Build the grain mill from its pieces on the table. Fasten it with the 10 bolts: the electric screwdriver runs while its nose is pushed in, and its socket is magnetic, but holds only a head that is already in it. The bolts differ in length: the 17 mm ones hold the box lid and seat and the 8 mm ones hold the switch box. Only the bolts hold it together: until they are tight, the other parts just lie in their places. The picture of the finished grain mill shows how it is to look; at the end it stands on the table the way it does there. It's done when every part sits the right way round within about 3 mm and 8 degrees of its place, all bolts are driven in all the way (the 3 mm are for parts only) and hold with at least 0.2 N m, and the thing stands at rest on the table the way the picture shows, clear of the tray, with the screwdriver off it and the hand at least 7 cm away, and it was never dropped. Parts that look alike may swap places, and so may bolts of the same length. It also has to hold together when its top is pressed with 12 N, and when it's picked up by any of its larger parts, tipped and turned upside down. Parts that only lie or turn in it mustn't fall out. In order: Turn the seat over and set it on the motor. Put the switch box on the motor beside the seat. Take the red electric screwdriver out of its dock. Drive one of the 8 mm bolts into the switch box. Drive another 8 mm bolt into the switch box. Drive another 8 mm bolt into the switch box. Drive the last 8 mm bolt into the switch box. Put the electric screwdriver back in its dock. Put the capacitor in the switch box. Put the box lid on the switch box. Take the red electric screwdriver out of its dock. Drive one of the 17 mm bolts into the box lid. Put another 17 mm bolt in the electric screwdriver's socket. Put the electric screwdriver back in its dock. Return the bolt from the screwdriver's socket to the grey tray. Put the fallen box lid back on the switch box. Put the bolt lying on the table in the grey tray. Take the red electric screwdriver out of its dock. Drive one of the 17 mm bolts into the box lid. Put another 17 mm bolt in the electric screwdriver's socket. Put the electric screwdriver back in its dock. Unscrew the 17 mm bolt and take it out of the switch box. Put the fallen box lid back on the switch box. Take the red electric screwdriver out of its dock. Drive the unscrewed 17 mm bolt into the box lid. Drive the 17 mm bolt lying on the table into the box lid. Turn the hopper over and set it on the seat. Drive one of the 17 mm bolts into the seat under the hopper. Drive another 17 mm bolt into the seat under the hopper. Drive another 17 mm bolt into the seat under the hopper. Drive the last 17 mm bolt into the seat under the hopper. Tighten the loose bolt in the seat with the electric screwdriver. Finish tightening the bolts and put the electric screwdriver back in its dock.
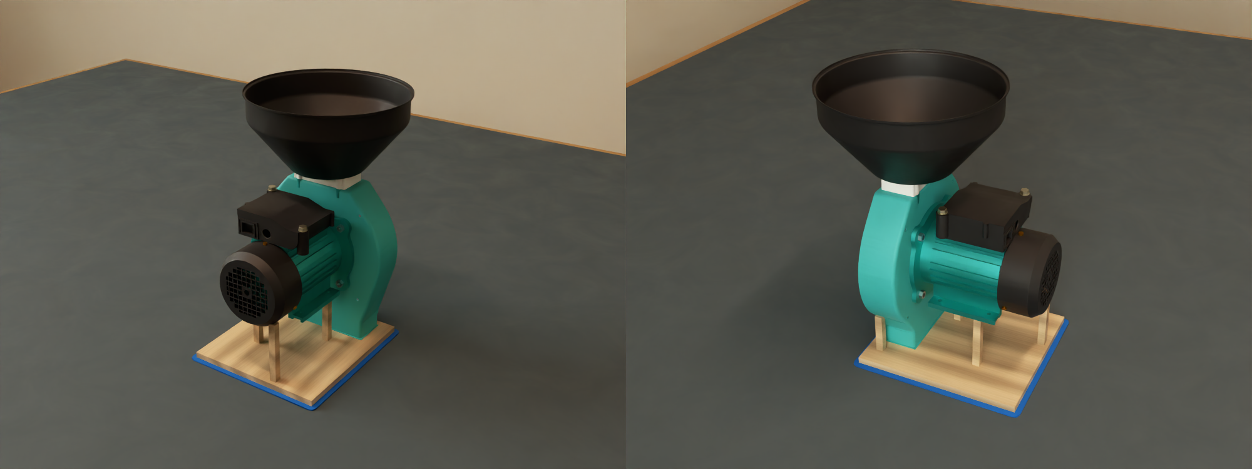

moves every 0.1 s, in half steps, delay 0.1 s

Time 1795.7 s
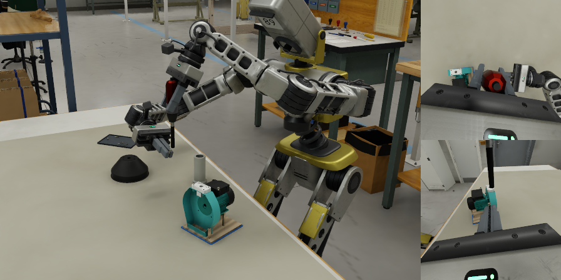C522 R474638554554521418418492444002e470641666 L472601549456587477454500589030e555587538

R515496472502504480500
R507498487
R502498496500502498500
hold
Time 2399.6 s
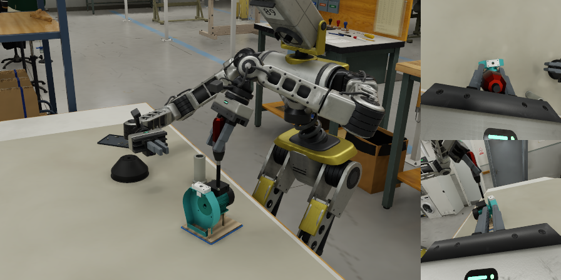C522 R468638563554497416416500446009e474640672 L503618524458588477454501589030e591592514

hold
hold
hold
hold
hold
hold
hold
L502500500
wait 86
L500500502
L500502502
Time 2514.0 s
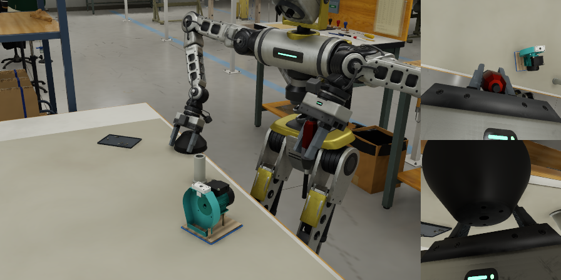C522 R472677659468587462577500436081e485571722 L553608491458588477454501589030e644578519

Re489494489
hold
R500502502e488494487
Re486492484
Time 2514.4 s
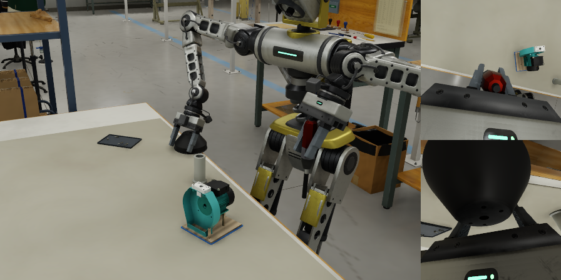C522 R472677659468587462577500436081e482570720 L553608491458588477454501589030e644578519

Re488492483
Re488494485 Le502498500
Re486492484
Re486492482
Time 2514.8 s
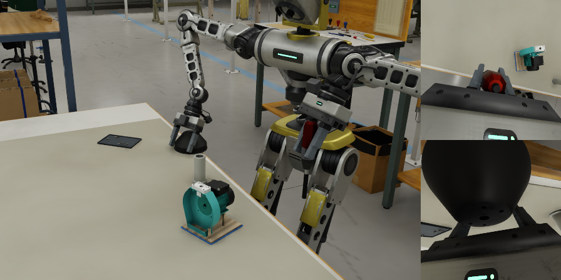C522 R472677659468587462577500436081e479568716 L553607491458588477454501589030e644578519

Re486492480
Re483492478
Re481492474
Re480490470
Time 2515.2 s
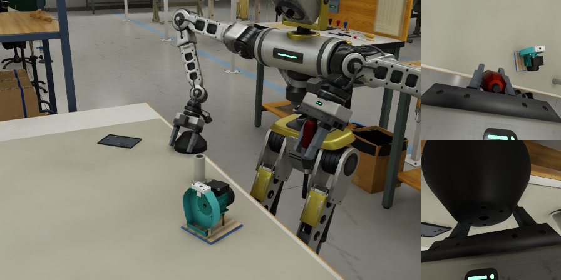C522 R472677659468587462577500436081e475566711 L553607491458588477454501589030e644578519

Re480490466
R498498500e480490468
R496496496
R493488493
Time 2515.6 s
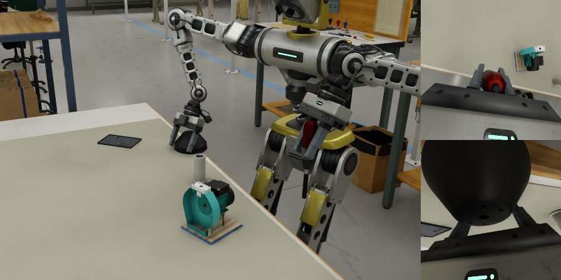C522 R472677659468587462577500436081e472564705 L553607491458588477454501589030e644577519

R493474489
R491456489e500448470
R491440495
R491430505
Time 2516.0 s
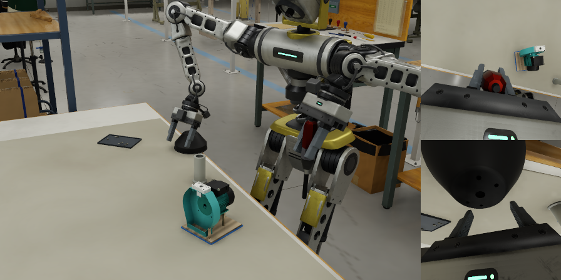C522 R470668657468587462577500436081e472553700 L553608491458588477454501589030e644578519

R489426523500498502500e544410495
R487428540
R484434554498496504500e582430543
R483444564497492508500e591450558
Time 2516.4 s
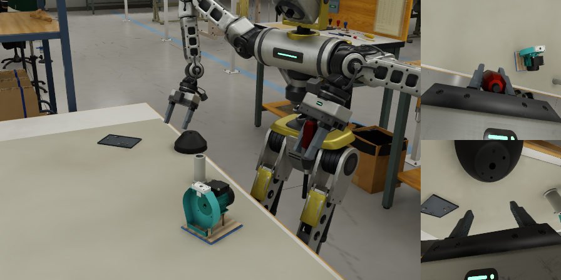C522 R467652665467586461578502438081e486534704 L553608491458588478454500589030e644578519

R490456568499488512500e585468554
R496466565500484514500e565478537
R505478560499476522500e529486511
R515490559500468532500
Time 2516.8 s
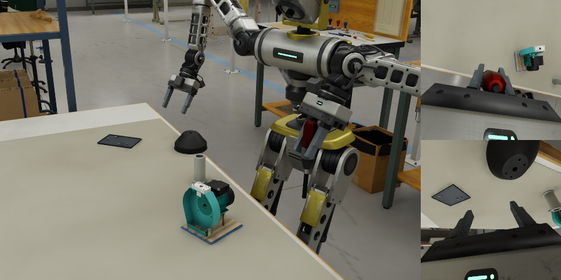C522 R466644679462581455585511448081e500529711 L553607491458588477454500589030e644578519

R522500552500462538500
R527510539501460542500
R530518529503462546500
R529522523504466548500
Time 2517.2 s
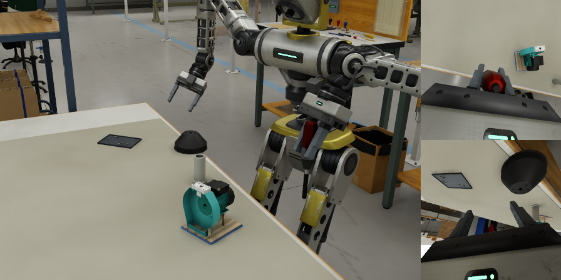C522 R472645689453568443588540474081e501536719 L553607491458588477454500589030e644578519

R530526517506468550500
R532532512506468552500
R535538504508470553500
R538546498508474553500e455612513
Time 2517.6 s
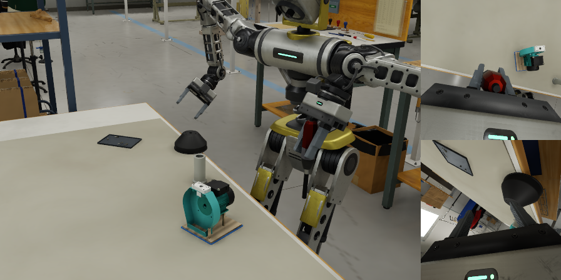C522 R479652691444550433569573497081e497554727 L553607491458588477454500589030e644578519

R543552491509476555500e437638491
R547558486511478555500
R546560482510484551500e466652472
R542556481508488547497 Le502500500
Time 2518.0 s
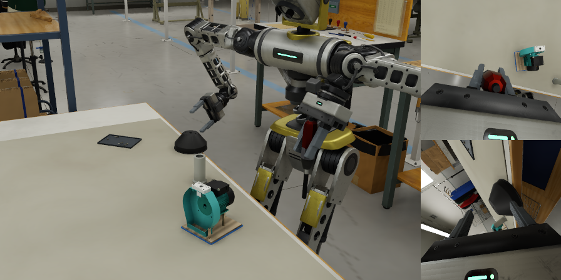C522 R489665689439530426533594511081e486586723 L553608491458588477454501589030e644579519

R535544486506492536496e512596484
R521530489505494524509
R512516497503498512500
hold
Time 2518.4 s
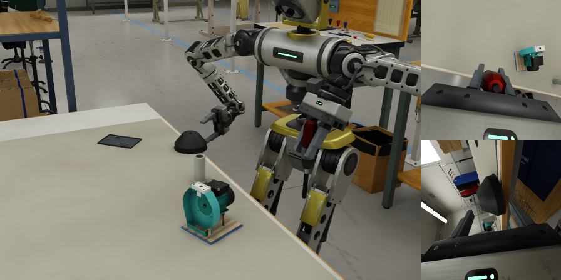C522 R495672687438520425513598516080e488602720 L553608491458588477454501589030e644577519

R500500498500500500497
hold
hold
hold
hold
